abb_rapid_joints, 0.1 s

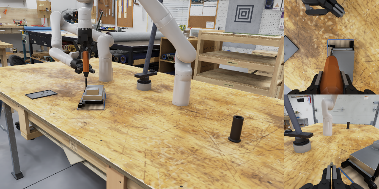R joints -68 73 -45 124 -9 53 139, 255 -233 876, -26 94 -23, 96 26 0, 2. L joints 39 40 -33 68 21 78 61, 368 -129 999, 0 0 -100, -75 67 0, 32. Camera 1137 976 1203, -72 -62 -31, -67 74 5
T_ROB_R: MoveAbsJ [-67.5,73.3,-44.6,124.4,-9.0,53.2,138.7], vmax, fine, tool0;
T_ROB_R: g_MoveTo 1.5;
T_ROB_L: MoveAbsJ [39.4,40.0,-33.1,67.6,21.1,78.0,61.1], vmax, fine, tool0;
T_ROB_L: g_MoveTo 32.1;

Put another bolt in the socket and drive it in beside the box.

T_ROB_R: g_MoveTo 0.1;
T_ROB_L: MoveAbsJ [39.4,39.6,-33.3,67.1,20.9,78.6,61.3], vmax, fine, tool0;
T_ROB_L: g_MoveTo 0.4;
